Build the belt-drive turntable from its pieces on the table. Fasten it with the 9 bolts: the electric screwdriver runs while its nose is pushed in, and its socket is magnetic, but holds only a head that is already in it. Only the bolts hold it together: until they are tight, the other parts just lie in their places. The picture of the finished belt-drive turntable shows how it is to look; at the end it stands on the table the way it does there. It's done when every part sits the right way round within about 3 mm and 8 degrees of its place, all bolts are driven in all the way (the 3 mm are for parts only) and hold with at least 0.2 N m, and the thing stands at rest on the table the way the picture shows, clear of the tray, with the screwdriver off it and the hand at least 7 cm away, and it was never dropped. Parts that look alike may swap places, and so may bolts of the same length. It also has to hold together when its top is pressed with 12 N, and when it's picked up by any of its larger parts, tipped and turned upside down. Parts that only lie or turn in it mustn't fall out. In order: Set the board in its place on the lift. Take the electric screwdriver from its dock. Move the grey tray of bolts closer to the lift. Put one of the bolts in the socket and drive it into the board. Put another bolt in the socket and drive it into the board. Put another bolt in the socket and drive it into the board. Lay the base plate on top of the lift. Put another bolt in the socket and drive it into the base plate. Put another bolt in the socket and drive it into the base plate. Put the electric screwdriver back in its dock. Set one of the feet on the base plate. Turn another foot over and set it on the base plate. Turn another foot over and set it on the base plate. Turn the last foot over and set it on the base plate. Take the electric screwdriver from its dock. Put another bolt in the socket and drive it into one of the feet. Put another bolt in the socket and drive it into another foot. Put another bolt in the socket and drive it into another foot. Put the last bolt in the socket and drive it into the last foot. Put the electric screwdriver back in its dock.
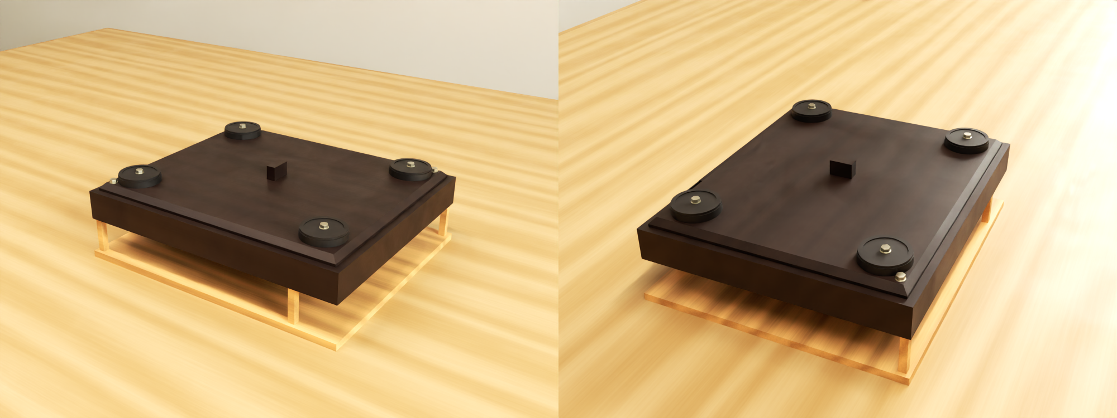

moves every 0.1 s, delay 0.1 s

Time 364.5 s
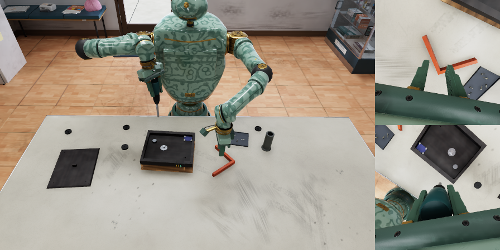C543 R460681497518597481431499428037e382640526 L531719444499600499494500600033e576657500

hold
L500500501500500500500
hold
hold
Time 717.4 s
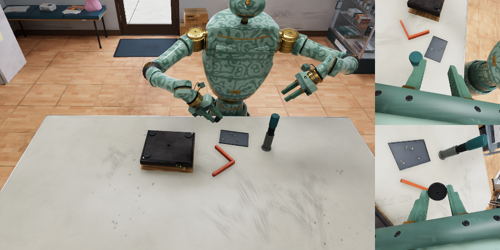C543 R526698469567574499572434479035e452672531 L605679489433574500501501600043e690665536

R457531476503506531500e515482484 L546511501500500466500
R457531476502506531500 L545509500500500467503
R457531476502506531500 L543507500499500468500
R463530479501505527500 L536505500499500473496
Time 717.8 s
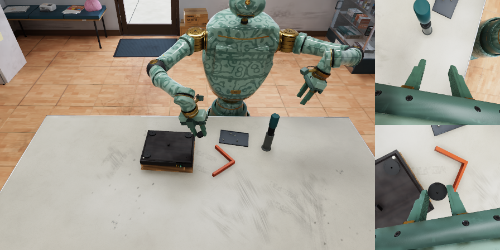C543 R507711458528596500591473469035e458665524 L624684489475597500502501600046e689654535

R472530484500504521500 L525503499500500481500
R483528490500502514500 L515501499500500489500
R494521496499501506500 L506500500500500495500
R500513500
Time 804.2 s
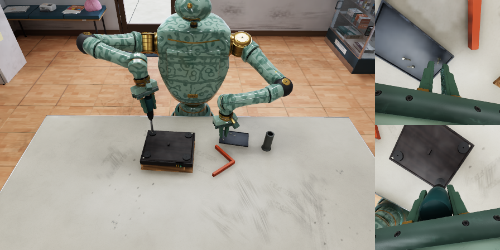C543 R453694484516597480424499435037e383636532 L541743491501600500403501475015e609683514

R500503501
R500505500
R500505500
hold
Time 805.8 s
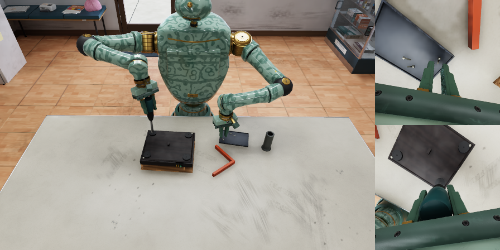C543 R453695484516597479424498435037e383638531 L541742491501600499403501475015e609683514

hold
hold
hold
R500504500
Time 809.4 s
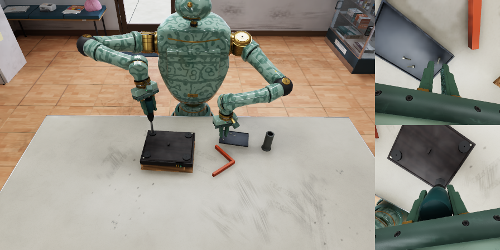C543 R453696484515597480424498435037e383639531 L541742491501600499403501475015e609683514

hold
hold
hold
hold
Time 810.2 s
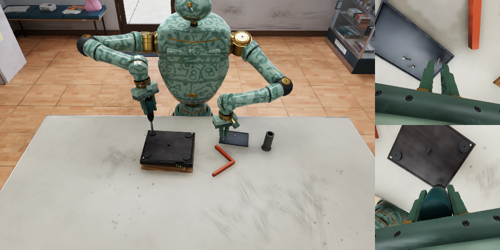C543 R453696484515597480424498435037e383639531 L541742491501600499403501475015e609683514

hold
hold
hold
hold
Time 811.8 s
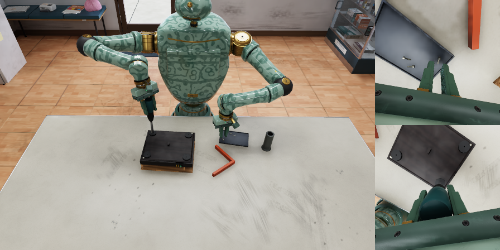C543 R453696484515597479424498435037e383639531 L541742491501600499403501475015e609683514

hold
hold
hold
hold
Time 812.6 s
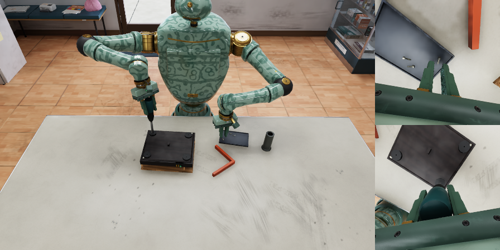C543 R453696484515597480424498435037e383639531 L541742491501600499403501475015e609683514

hold
hold
hold
hold
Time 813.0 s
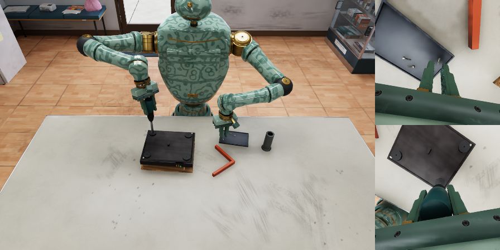C543 R453696484515597479424498435037e383639531 L541742491501600499403501475015e609683514

hold
hold
hold
hold
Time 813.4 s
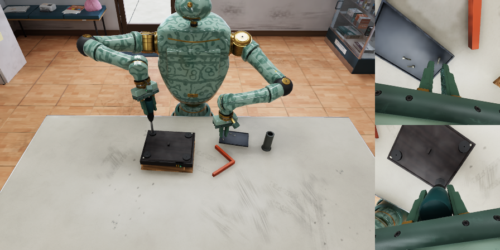C543 R453696484515597479424498435037e383639531 L541742491501600499403501475015e609683514

hold
hold
hold
hold
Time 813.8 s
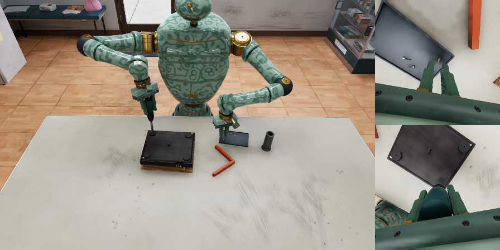C543 R453696484515597479424498435037e383639531 L541742491501600499403501475015e609683514

hold
hold
hold
hold
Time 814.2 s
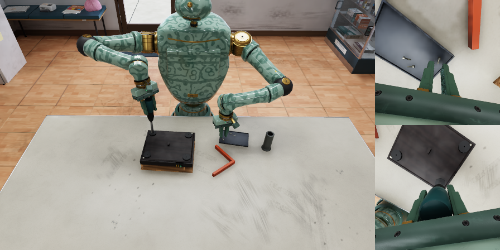C543 R453696484515597479424498435037e383639531 L541742491501600499403501475015e609683514

hold
hold
L500500499
L500501498
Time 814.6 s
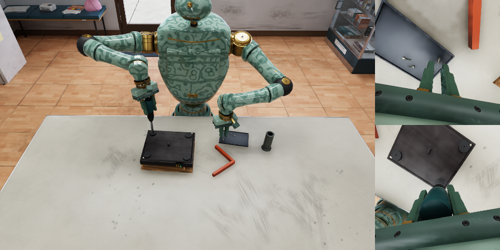C543 R453696484515597479424498435037e383639531 L541742491501600499403501475015e609683514

L501502498
L501503497500501500500
L501504496
L501503496
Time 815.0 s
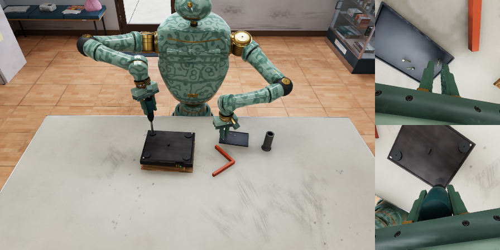C543 R453696484515597479424498435037e383639531 L541743490501600499403501476015e609683515

L501503497
L501503497500501500500
L501504497
L501504498
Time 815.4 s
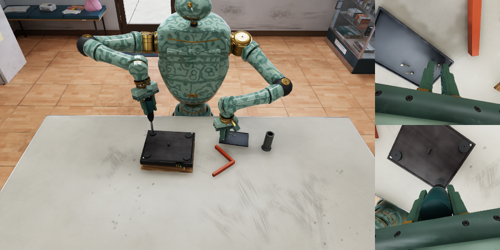C543 R453696484515597479424498435037e383639531 L542745489501600499403501477015e608684515

L500504500
L500504500
L500504500
L500504500
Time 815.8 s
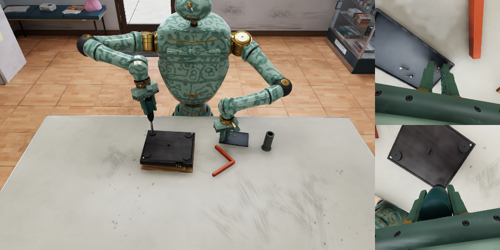C543 R453696484515597479424498435037e383639531 L542747488501600500403501477015e608685515

hold
L500500500
hold
hold
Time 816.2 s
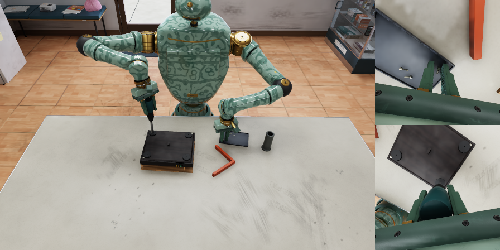C543 R453696484515597479424498435037e383639531 L542747488501600499403501477015e608685515

hold
hold
hold
hold
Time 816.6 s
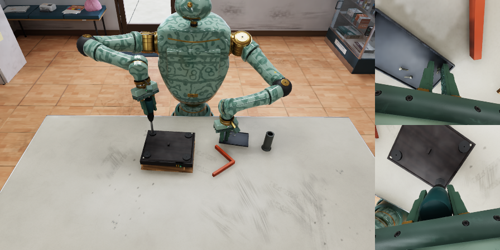C543 R453696484515597479424498435037e383639531 L542747488501600499403501477015e608685515

hold
hold
hold
hold
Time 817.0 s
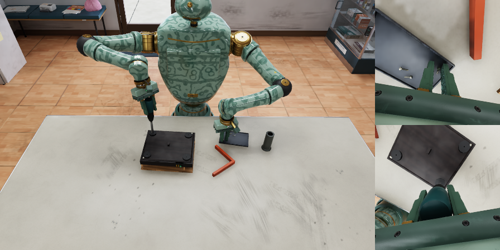C543 R453696484515597479424498435037e383639531 L542747488501600499403501477015e608685515

hold
hold
hold
hold
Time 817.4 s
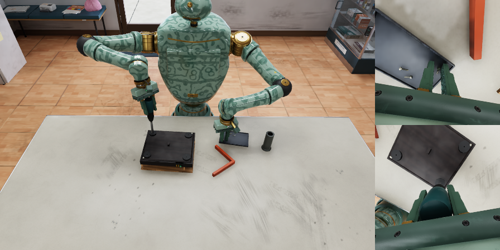C543 R453696484515597479424498435037e383639531 L542747488501600499403501477015e608685515

hold
hold
L500500500500500500496
hold
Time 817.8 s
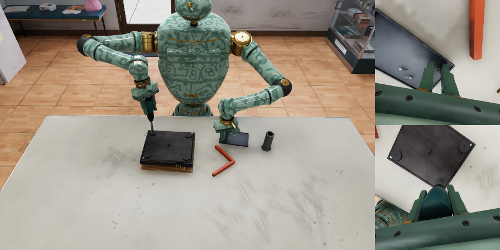C543 R453696484515597479424498435037e383639531 L542747488501600499403501477015e608685515

L500500500500500500497
L500500499500500500497
hold
L500500500500500500497
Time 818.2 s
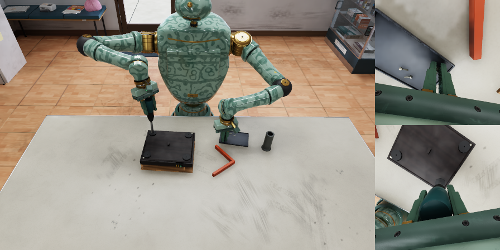C543 R453696484515597479424498435037e383639531 L542747488501600499403501477007e608685515

hold
hold
L500500500500500500505
hold
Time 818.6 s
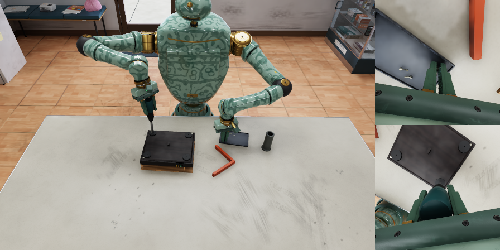C543 R453696484515597479424498435037e383639531 L542747488501600499403501477006e608685515

hold
hold
hold
hold
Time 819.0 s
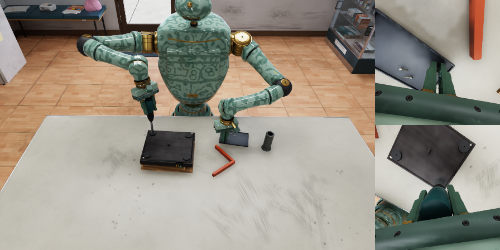C543 R453696484515597479424498435037e383639531 L542747488501600499403501477006e608685515

L500499500
L500496500
L501493500
L506495499
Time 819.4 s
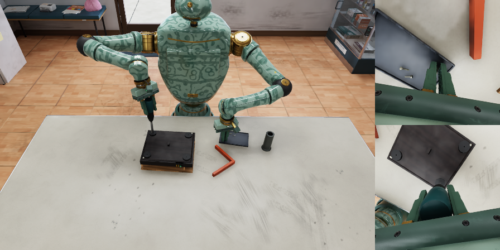C543 R453696484515597479424498435037e383639531 L542746488501600499403501477006e609684515

L510499499
L508503499
L503505499
hold
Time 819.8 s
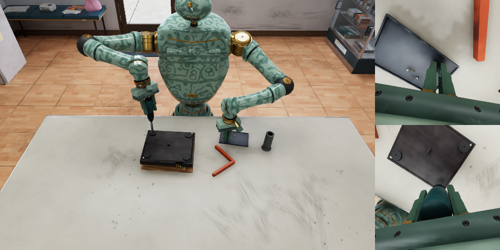C543 R453696484515597479424498435037e383639531 L545746488501600499403501477006e611683516

L500501500500500500514
L500500500500500500509
hold
hold
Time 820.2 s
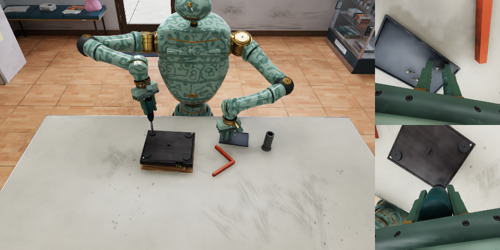C543 R453696484515597479424498435037e383639531 L545747488501600499403501477016e611684517

hold
hold
hold
L500496500
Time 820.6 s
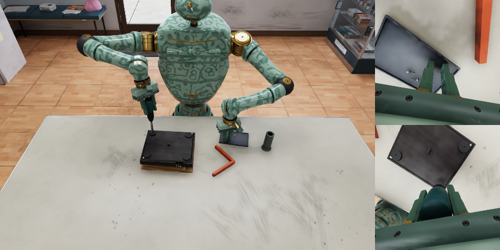C543 R453696484515597479424498435037e383639531 L545747488501600499403501477015e611684516

L500493501500500500495
L498492507
L495493513
L494496513
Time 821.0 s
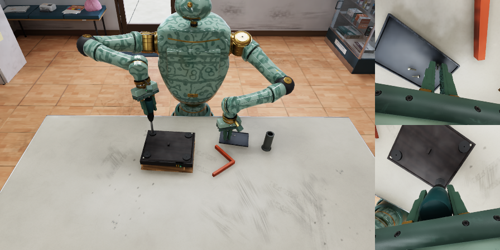C543 R453696484515597479424498435037e383639531 L545744489501600499403501477010e611683516

L496498509
L498499504
L499500501500500500503
hold
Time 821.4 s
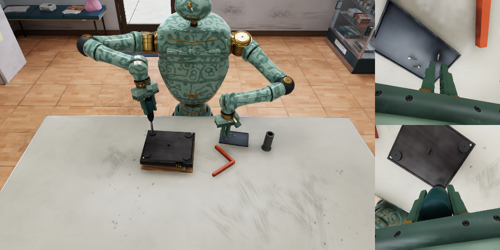C543 R453696484515597479424498435037e383639531 L543743493501600499403501477010e611683516

L500500500500500500496
hold
hold
hold
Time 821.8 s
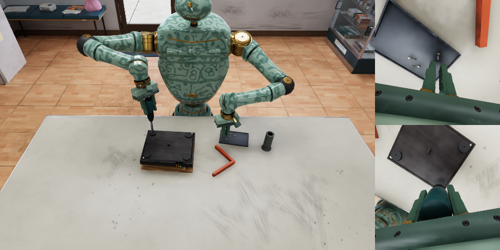C543 R453696484515597479424498435037e383639531 L543743493501600499403501477008e611683516

hold
hold
hold
hold
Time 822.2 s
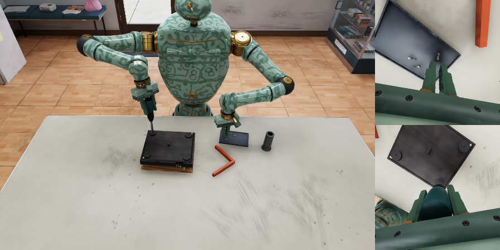C543 R453696484515597479424498435037e383639531 L543743493501600499403501477008e611683516

hold
hold
hold
hold
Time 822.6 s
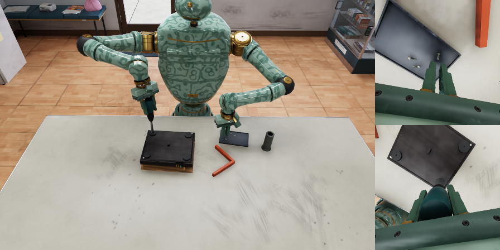C543 R453696484515597479424498435037e383639531 L543743493501600499403501477008e611683516

hold
hold
hold
hold
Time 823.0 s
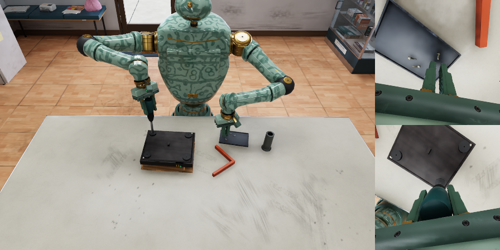C543 R453696484515597479424498435037e383639531 L543743493501600499403501477008e611683516

hold
hold
hold
hold
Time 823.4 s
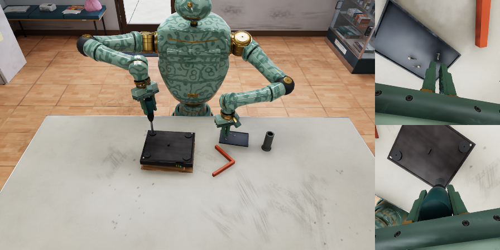C543 R453696484515597479424498435037e383639531 L543743493501600499403501477008e611683516

hold
hold
hold
hold
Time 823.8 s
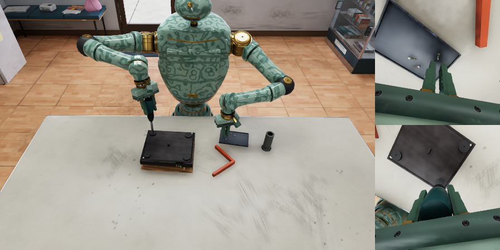C543 R453696484515597479424498435037e383639531 L543743493501600499403501477008e611683516

hold
hold
hold
hold
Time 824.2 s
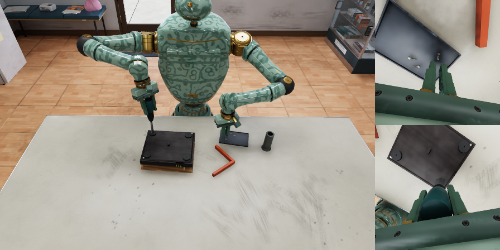C543 R453696484515597479424498435037e383639531 L543743493501600499403501477008e611683516

hold
hold
hold
hold
